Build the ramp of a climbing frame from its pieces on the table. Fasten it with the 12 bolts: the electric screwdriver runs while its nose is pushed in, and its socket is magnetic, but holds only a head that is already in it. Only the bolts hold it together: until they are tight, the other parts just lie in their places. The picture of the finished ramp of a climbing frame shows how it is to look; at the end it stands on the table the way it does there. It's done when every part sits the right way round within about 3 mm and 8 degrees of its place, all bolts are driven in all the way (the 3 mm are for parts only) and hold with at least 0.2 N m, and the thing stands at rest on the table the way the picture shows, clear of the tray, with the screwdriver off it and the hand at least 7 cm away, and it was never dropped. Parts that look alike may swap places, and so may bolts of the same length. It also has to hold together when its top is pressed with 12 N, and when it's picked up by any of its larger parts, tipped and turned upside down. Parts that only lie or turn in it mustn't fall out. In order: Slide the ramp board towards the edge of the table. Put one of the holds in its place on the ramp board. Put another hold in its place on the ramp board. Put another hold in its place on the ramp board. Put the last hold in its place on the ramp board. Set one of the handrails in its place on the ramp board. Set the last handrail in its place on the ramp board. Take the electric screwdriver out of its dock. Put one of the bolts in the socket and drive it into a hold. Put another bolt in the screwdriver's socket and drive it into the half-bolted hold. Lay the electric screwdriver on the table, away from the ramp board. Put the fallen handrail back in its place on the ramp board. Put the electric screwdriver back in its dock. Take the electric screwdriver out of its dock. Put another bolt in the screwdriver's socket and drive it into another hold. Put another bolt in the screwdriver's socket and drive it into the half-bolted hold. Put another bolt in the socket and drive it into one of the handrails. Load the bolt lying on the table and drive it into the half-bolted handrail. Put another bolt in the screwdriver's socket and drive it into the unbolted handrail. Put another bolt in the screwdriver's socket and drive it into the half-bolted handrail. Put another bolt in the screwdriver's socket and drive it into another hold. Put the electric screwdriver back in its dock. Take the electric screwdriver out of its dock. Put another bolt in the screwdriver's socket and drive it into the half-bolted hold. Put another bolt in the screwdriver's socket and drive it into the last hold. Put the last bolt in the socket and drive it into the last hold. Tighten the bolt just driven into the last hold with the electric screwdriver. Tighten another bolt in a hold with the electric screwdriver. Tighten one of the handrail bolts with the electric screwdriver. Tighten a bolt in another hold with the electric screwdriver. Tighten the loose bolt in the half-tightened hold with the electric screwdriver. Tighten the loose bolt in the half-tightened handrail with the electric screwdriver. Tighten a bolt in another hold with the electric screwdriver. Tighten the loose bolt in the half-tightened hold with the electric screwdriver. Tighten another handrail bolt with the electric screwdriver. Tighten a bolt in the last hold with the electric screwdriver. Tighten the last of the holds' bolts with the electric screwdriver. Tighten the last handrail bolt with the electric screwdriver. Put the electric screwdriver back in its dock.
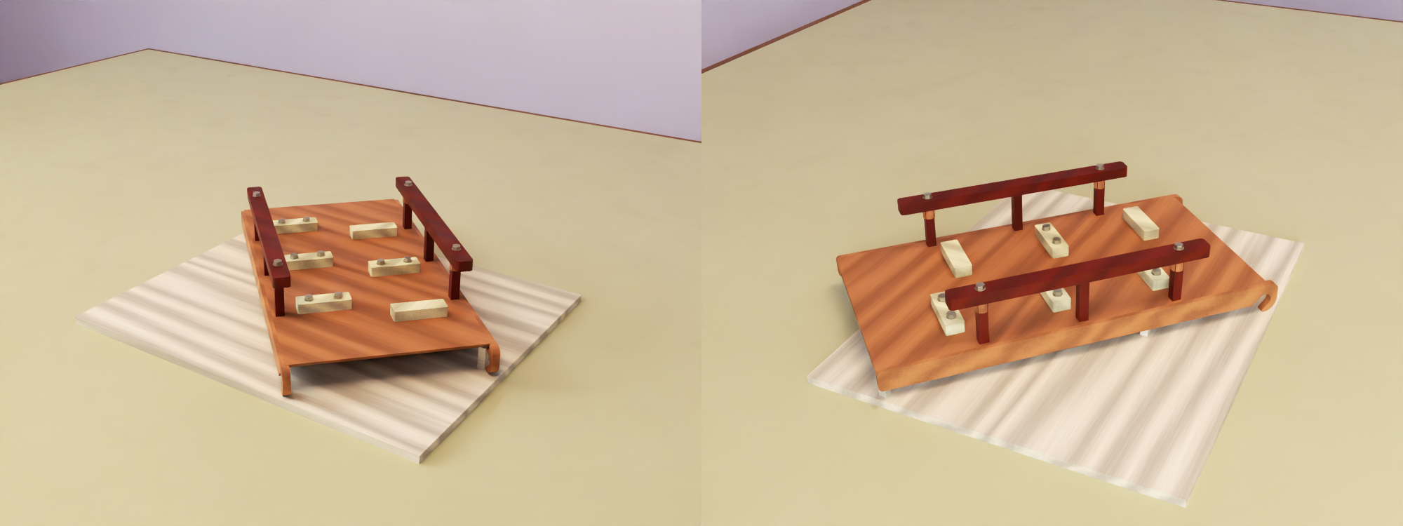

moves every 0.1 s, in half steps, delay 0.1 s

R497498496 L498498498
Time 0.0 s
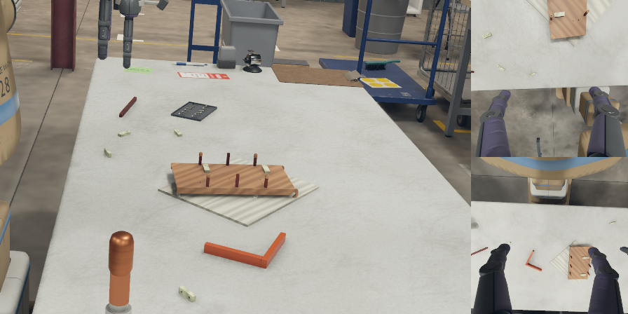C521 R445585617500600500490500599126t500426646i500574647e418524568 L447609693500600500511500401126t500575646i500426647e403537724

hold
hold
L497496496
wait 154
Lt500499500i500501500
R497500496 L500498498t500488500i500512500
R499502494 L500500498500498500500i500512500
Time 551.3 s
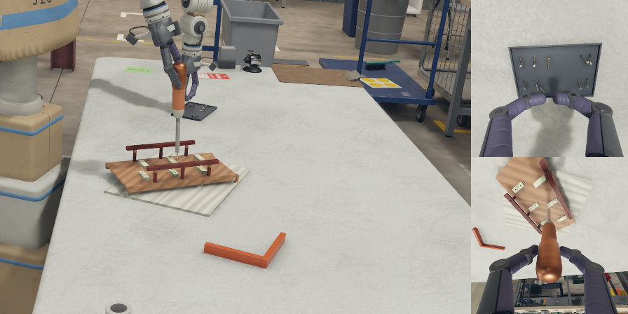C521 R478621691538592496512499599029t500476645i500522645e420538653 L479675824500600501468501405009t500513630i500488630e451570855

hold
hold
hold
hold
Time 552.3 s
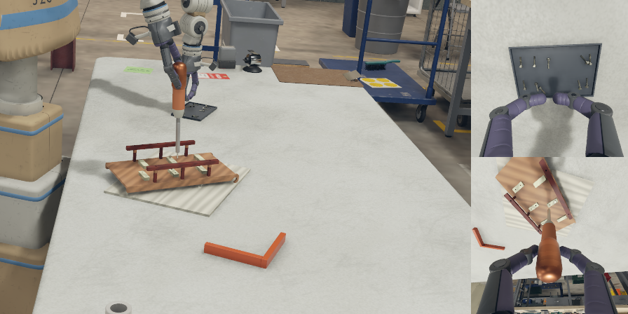C521 R478621691538592496512499599029t500476645i500522645e420538653 L480675824500600501468501405009t500513630i500488630e451570855

hold
hold
hold
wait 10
R494498499
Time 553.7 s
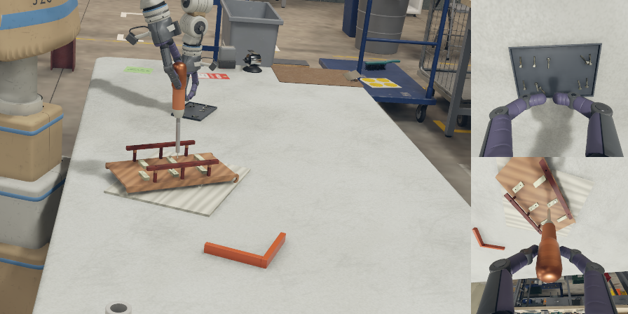C521 R478621691538592496512499599029t500476645i500522645e420538653 L480675824500600501468501405009t500513630i500488630e451570855

R492500501
R490502502
R486502503
R486502503
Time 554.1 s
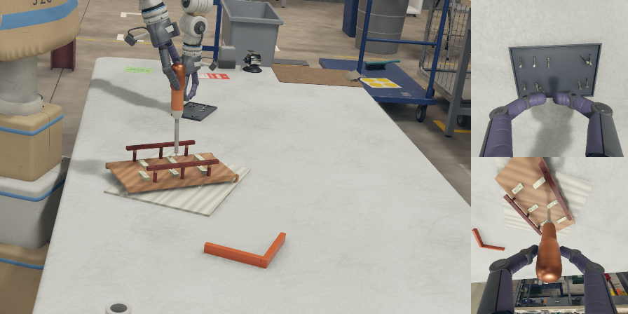C521 R477622691538592496513499599029t500476645i500522645e421539653 L480675824500600501468501405009t500513630i500488630e451570855

R490500502
R492500501
R496500499
R496500499
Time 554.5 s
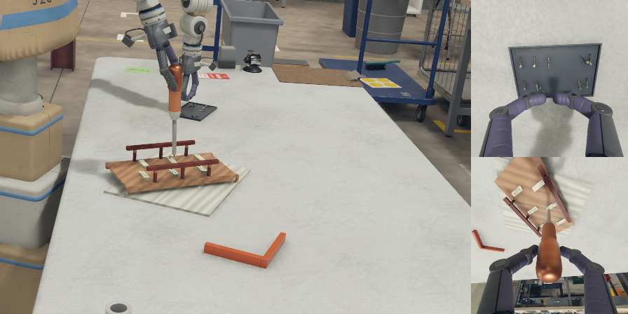C521 R475623692538592496513499599029t500476645i500522645e421539653 L480675824500600501468501405009t500513630i500488630e451570855

R497500496
R496500499
R496500499
hold
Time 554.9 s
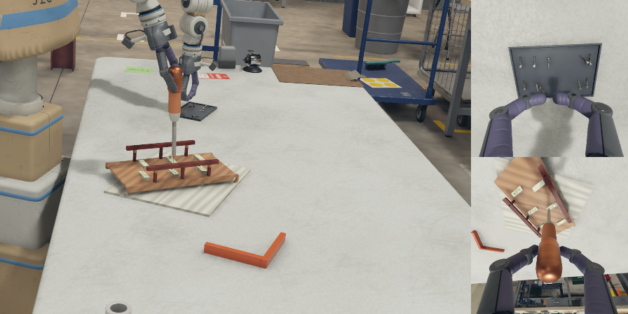C521 R476624692538592496513499599029t500476645i500522645e421539653 L480675824500600501468501405009t500513630i500488630e451570855

R498498498
R498498498
hold
hold
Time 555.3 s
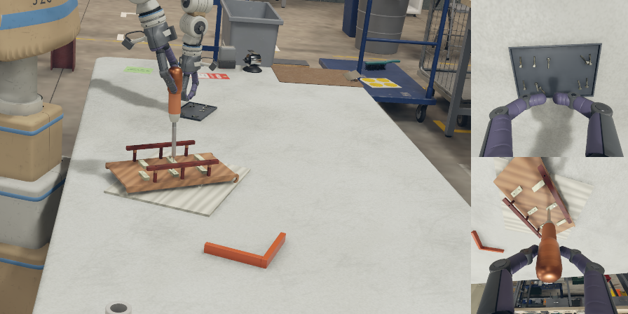C521 R476624692538592496513499599029t500476645i500522645e421540653 L480675824500600501468501405009t500513630i500488630e451570855

hold
hold
hold
hold
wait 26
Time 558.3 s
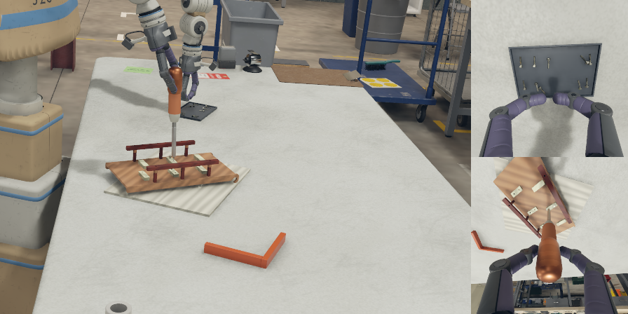C521 R476624692538592496512499599029t500476645i500522645e421540653 L480675824500600501468501405009t500513630i500488630e451570855

R496498499
R496502499
R498504498
R498504498
R498502498
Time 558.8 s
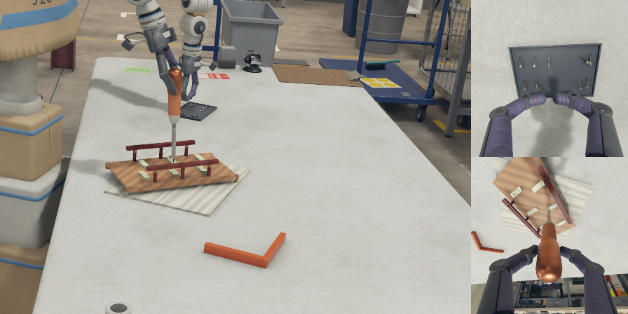C521 R476625692538592496512499599029t500476645i500522645e421541653 L479675824500600501468501405009t500513630i500488630e451570855

R496502499
R496500499
R495502497
hold
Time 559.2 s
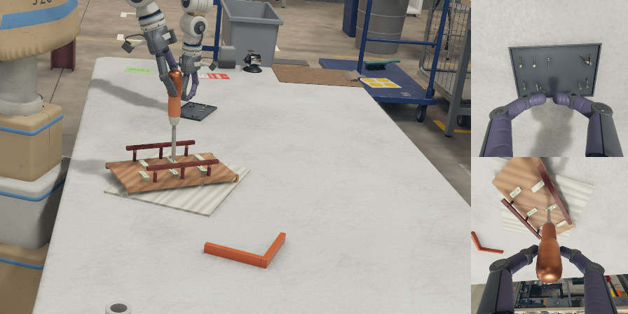C521 R476626692538592496512499599029t500476645i500522645e422541653 L479675824500600501468501405009t500513630i500488630e451570855

hold
R498500498
hold
hold
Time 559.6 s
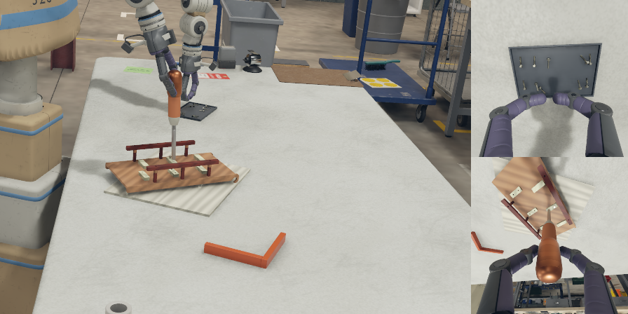C521 R476627692538592496512499599029t500476645i500522645e422541653 L479675824500600501468501405009t500513630i500488630e451570855

hold
hold
R496494499
hold
hold
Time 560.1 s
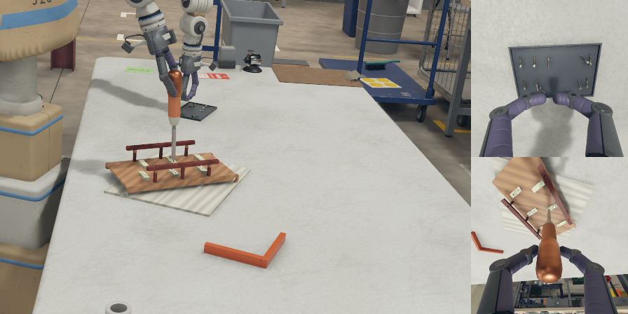C521 R475626692538592496512499599029t500476645i500522645e422541653 L479675824500600501468501405009t500513630i500488630e451570855

R498498498
hold
hold
hold
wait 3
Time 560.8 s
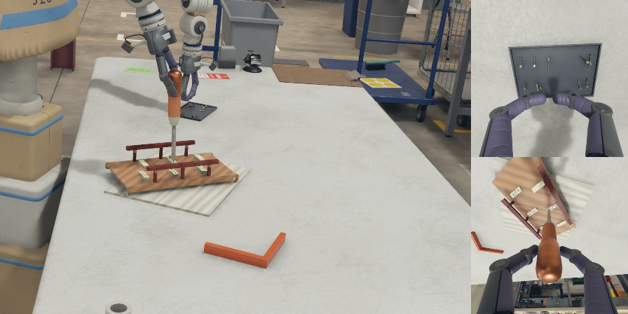C521 R476626692538592496512499599029t500476645i500522645e422541653 L479675824500600501468501405009t500513630i500488630e451570855

hold
hold
hold
hold
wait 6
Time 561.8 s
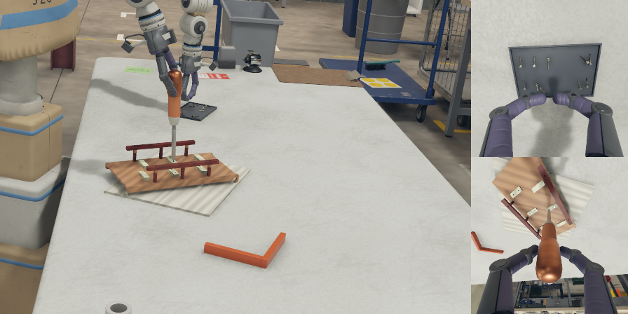C521 R476626692538592496512499599029t500476645i500522645e422541653 L479675824500600501468501405009t500513630i500488630e451570855

hold
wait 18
R496500499
R498504498
R498506498
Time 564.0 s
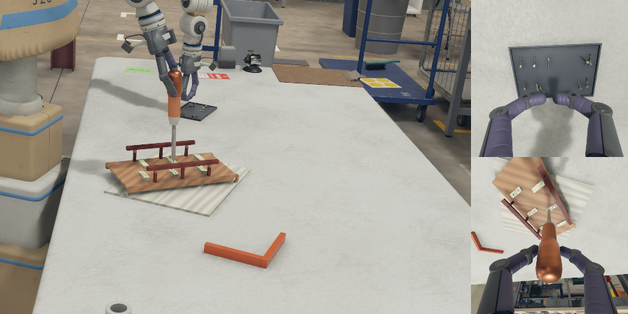C521 R475626692538592496512499599029t500476645i500522645e422541653 L479675824500600501468501405009t500513630i500488630e451570855

R498508498
hold
R495506497
hold
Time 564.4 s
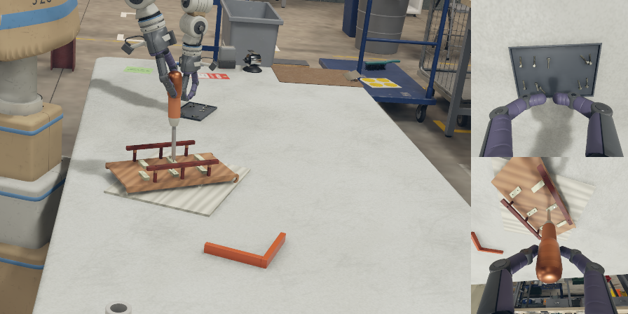C521 R476627692538592496512499599029t500476645i500522645e422542653 L479675824500600501468501405009t500513630i500488630e451570855

hold
hold
hold
hold
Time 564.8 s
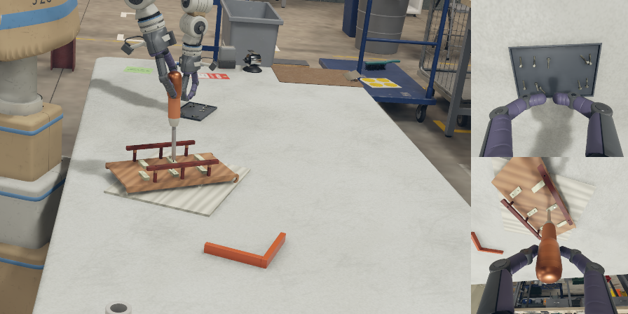C521 R475627692538592496512499599029t500476645i500521645e422542653 L479675824500600501468501405009t500513630i500488630e451570855

hold
hold
R498504498
hold
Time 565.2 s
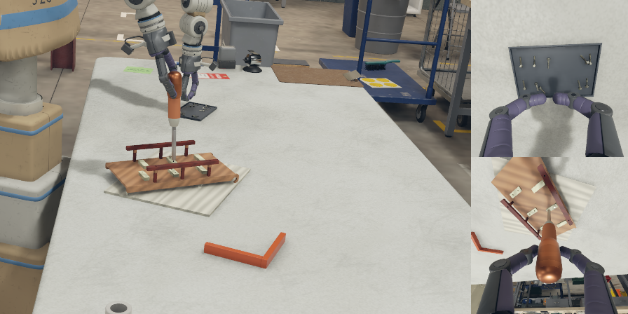C521 R476627692538592496512499599029t500476645i500521645e422542653 L479675824500600501468501405009t500513630i500488630e451570855

R496504501
hold
hold
R496506499
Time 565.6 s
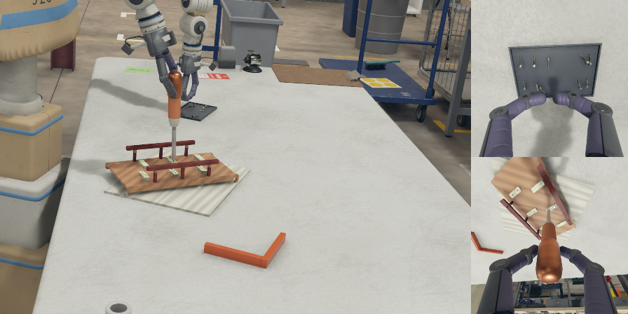C521 R476627692538592496512499599029t500476645i500522645e422542653 L479675824500600501468501405009t500513630i500488630e451570855

hold
hold
R495504497
hold
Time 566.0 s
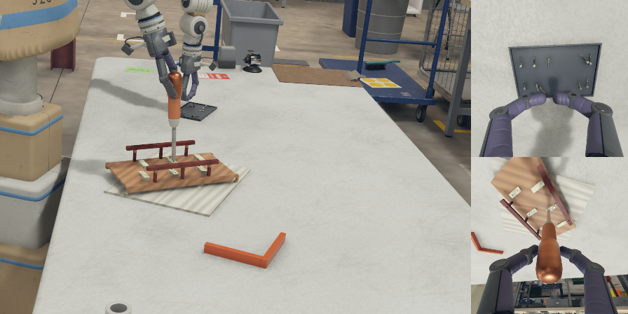C521 R476628692538592496512499599029t500476645i500522645e422542653 L479675824500600501468501405009t500513630i500488630e451570855

R496504499
hold
hold
R498504498
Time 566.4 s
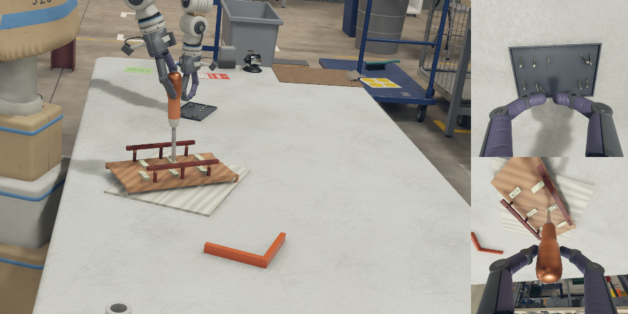C521 R475628692538592496512499599029t500476645i500522645e422542653 L479675824500600501468501405009t500513630i500488630e451570855

hold
hold
hold
hold
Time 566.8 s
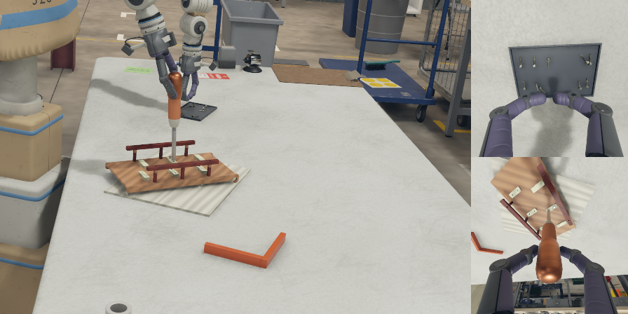C521 R476628692538592496512499599029t500476645i500522645e422542653 L479675824500600501468501405009t500513630i500488630e451570855

R495504497
hold
R496506499
hold
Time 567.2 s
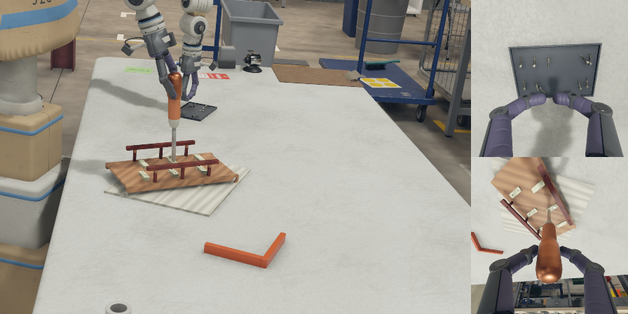C521 R476628692538592496512499599029t500476645i500521645e422542653 L479675824500600501468501405009t500513630i500488630e451570855

hold
hold
hold
hold
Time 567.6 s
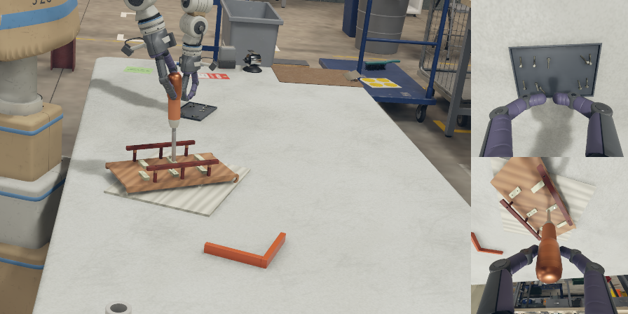C521 R476628692538592496512499599029t500476645i500522645e422543653 L479675824500600501468501405009t500513630i500488630e451570855

R496504499
hold
hold
hold
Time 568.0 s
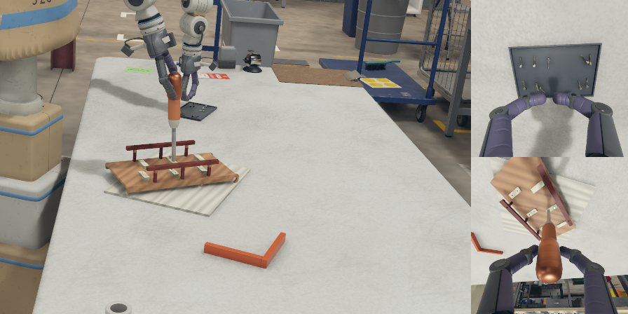C521 R475628692538592496512499599029t500476645i500522645e422543653 L479675824500600501468501405009t500513630i500488630e451570855

hold
hold
R497504496
hold
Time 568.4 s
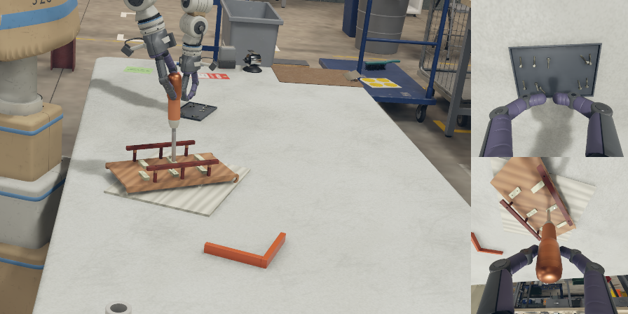C521 R475628692538592496512499599029t500476645i500522645e422543653 L479675824500600501468501405009t500513630i500488630e451570855

hold
R496504499
hold
R496504499
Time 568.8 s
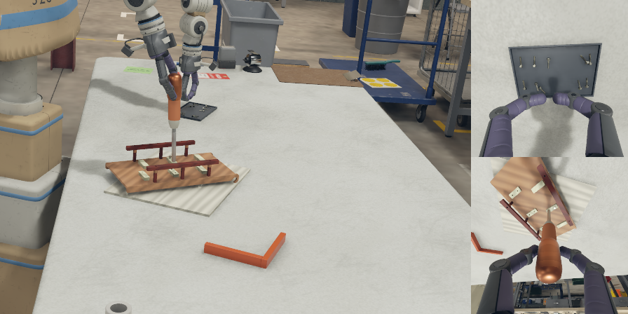C521 R476629692538592496512499599029t500476645i500521645e422543653 L479675824500600501468501405009t500513630i500488630e451570855

R494504499500500500500t500522491i500471486
R496500499t500513495i500485494
hold
R498496498t500514494i500484493
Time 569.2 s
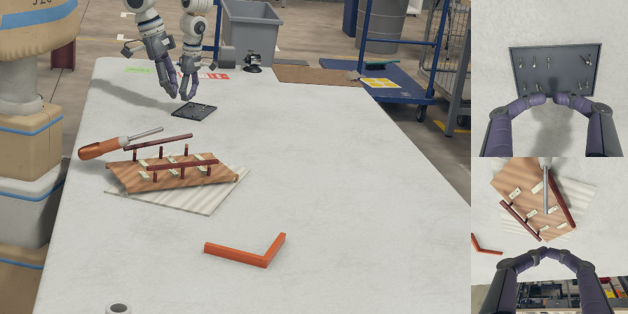C521 R475630692538592496512499599000t500491641i500502638e422543653 L480675824500600501468501405009t500513630i500488630e451570855

Rt500516493i500482491
Ri500481490
Rt500517492
Rt500518491i500480488
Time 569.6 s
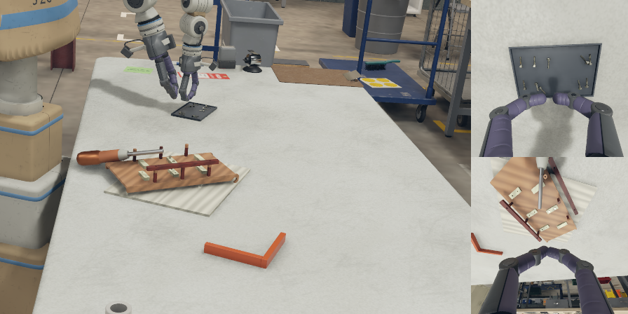C521 R475629692538592496512499599000t500492643i500502641e422543653 L479675824500600501468501405009t500513630i500488630e451570855

Ri500479488
hold
Rt500518490
Ri500478487
Rt500519490
hold
hold
Ri500477486
hold
hold
Rt500519489
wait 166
R496498499500498500500t500517491i500480488
R494500499498496500500t500503497i500496497
R490502500494488503500t500482501i500521504
R484504501485470507500t500474502i500533505
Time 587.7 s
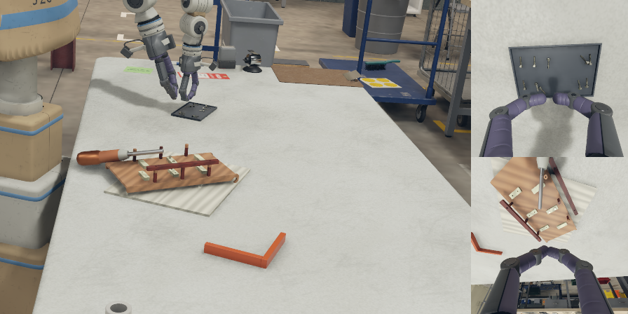C521 R475630692538592496511499599000t500491644i500502642e422543653 L479675824500600501468501405009t500513630i500488630e451570855

R476506503476448511500t500475502i500531505
R466510504468432514500i500519502
R463514507467420518500
R461516507467416520500e504486534
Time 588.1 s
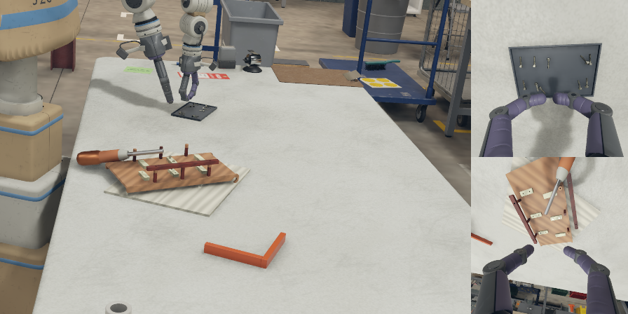C521 R471631692533594494478514596052t500465646i500533647e423542656 L480675824500600501468501405009t500513630i500488630e451570855

R463514507467416520500
R463514507468414522500
R463514507472414524500
R463516507474412525500
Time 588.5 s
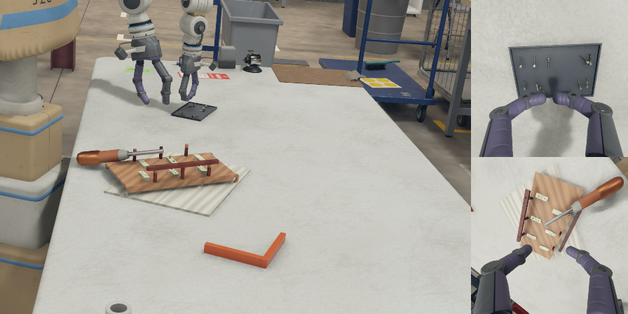C521 R463635694524596489426526562056t500463646i500536647e423539662 L479675824500600501468501405009t500513630i500488630e451570855

R460516505476412525500
R460516505479412526500
R460516505481414528500e501494538
R460516505481412530500
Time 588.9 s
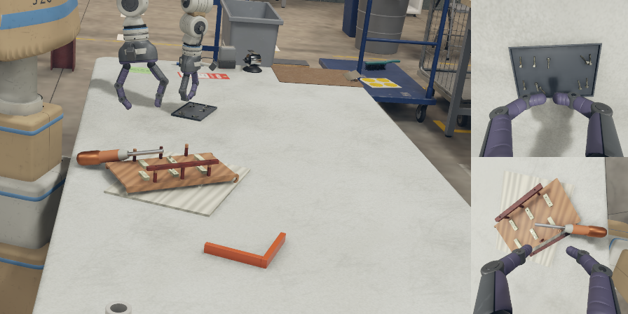C521 R456639695515598484401516503056t500463646i500536647e424538668 L479675824500600501468501405009t500513630i500488630e451570855

R462516505485414529500
R463516507488412531500e506514523
R462516505489412530500e511524516
R462516505492412532500e511528514
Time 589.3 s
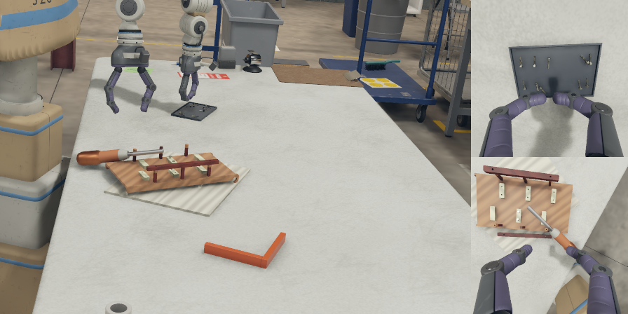C521 R448643697505598479418493443056t500463646i500536647e425538675 L479675824500600501468501405009t500513630i500488630e451570855

R464518503494418532500e510532512
R468524502495430527500
R473528499498446521500e510532512
R482538493498468513500e513544502
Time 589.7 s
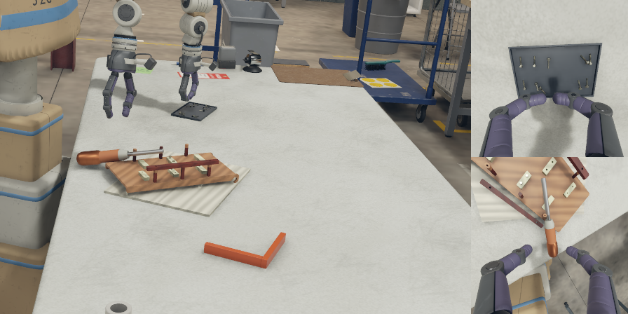C521 R442646698498597476459477412056t500463646i500536647e426543677 L479675824500600501468501405009t500513630i500488630e451570855

R490544488499486506500
R493542487
R496530491
R495518495
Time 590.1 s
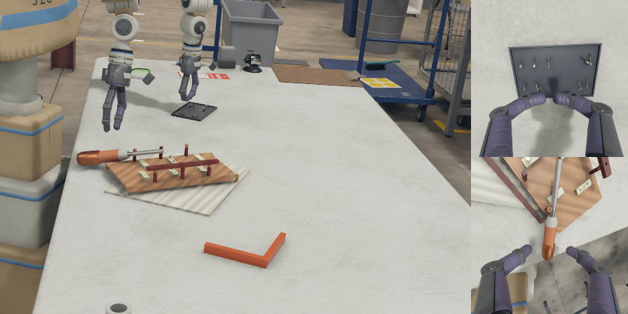C521 R439656696495596474481473406056t500463646i500536647e429551677 L480675824500600501468501405009t500513630i500488630e451570855

hold
hold
R498498498
hold
hold
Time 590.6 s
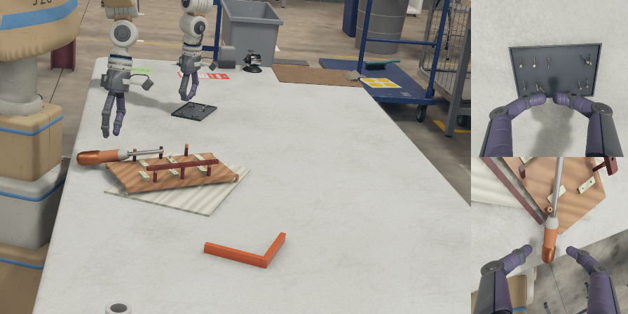C521 R439658696495596474481474406056t500463646i500536647e429553677 L479675824500600501468501405009t500513630i500488630e451570855

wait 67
R498500498t500501500i500499500
R497506496t500507499i500489498
R495514493t500516497i500476494e503520493
R491530487t500525493i500465487e506538487
R491542483t500498502i500506502e505550483
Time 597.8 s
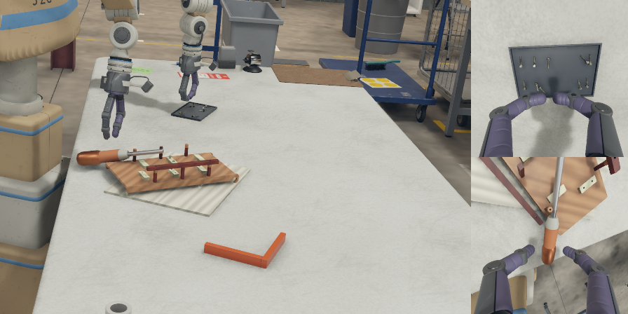C521 R439660695495596474480473406038t500471645i500525645e429555677 L479675824500600501468501405009t500513630i500488630e451570855

R493540485t500489503
R495534487
R498524490t500495501
R496524491i500503500
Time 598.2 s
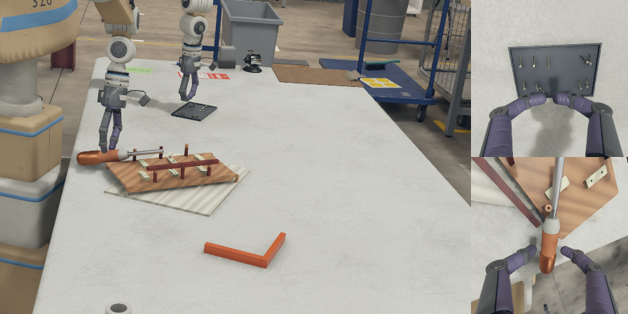C521 R438667693495596474480474406038t500471646i500526646e430563674 L479675824500600501468501405009t500513630i500488630e451571855

R497516494
R497508496
R498502498
R498500498
